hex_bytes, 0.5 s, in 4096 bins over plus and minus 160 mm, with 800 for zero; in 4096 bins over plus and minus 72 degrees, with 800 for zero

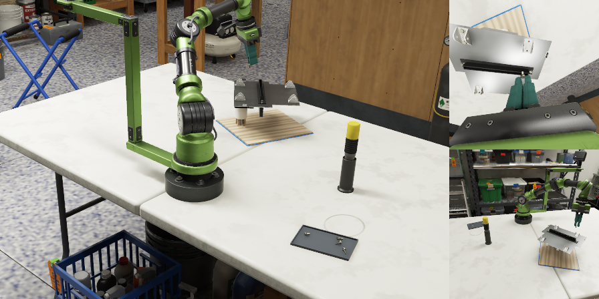R 117 632 2073, 22 97 7, -32 0 95, 6. Camera 1618, 1 43 90, 100 -3 0

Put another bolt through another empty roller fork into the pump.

94587DA6C8768119EDFFF
